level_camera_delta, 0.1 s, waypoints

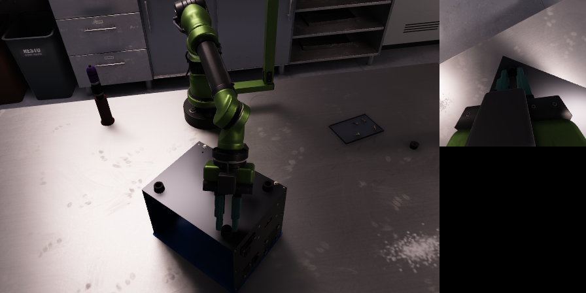R -10 628 438, -7 87 -50, -99 0 13, 20. Camera 1587, -3 69 72, 100 4 0

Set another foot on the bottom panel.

R500501500500500500514
